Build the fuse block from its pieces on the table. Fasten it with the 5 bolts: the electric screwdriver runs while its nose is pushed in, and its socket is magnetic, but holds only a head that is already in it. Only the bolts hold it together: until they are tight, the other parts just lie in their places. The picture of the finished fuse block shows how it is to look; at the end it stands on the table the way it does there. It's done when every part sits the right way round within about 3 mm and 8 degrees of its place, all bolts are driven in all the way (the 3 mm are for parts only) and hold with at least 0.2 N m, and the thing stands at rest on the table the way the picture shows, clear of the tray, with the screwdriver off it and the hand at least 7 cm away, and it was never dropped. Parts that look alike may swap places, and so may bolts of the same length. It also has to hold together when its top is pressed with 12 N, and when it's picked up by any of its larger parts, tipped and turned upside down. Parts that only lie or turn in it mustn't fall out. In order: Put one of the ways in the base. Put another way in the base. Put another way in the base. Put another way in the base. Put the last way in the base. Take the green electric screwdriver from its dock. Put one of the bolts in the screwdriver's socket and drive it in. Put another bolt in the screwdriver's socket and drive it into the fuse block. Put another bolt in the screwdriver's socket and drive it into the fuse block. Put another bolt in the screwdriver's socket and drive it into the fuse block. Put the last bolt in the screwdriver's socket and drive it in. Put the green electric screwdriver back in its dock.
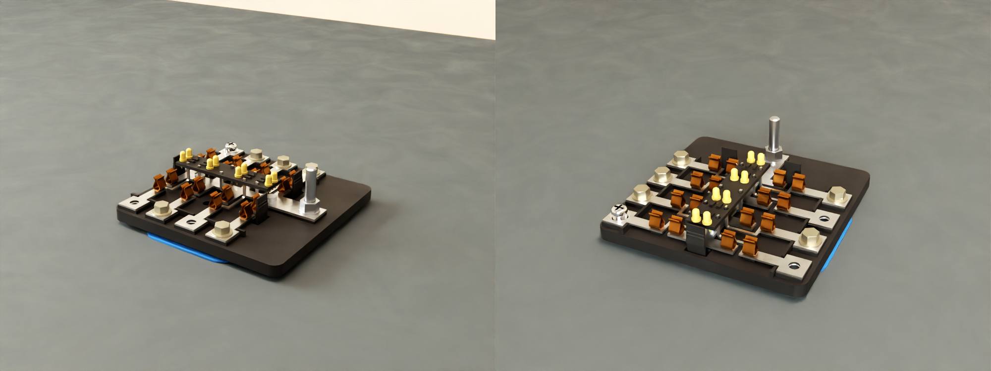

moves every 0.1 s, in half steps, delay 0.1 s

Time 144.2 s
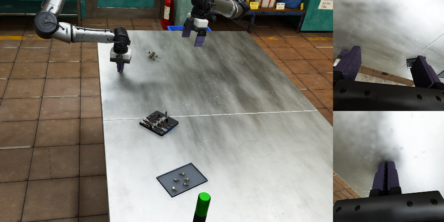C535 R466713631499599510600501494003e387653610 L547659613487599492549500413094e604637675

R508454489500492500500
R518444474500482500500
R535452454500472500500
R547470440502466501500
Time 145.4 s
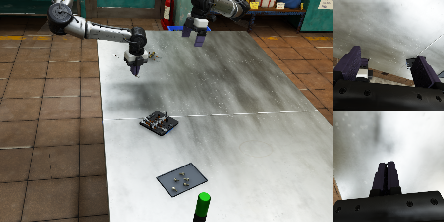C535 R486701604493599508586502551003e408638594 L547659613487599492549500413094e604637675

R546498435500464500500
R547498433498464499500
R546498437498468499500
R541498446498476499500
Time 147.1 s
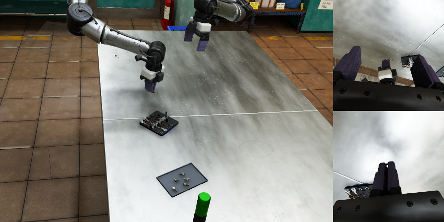C535 R505700565490599505560502580003e432631575 L550659596487599492549500413094e607637658

B564500500
B562500500
B556500500
B545499500
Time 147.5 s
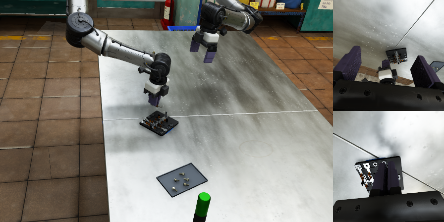C535 R510700540490599505560502580003e437631550 L555659571487599492549500413094e612637634

B532499500
B518500500
hold
hold
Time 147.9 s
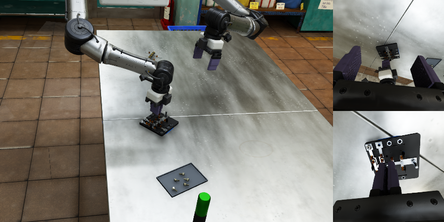C535 R512700530490599505560502580003e438631541 L557659561487599492549500413094e614638625

hold
hold
hold
hold
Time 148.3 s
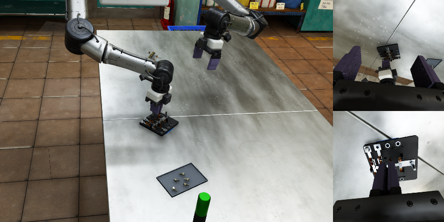C535 R511700532490599505560502580003e438631542 L557659563487599492549500413094e614638625

hold
hold
hold
hold
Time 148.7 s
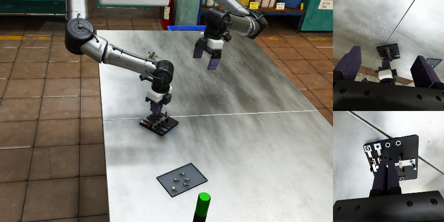C535 R511700531490599505560502580003e438631542 L557659562487599492549500413094e614637625

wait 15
R488512511
R472528526501502498500
R467536530
R478534521
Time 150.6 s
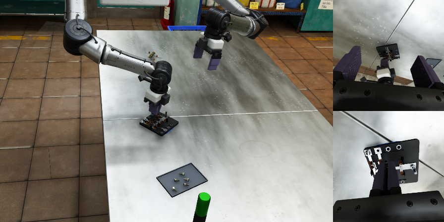C535 R508704535491599506560501580003e434634542 L557659562487599492549500413094e614637625

R493528507
R499522502
R500512500
hold
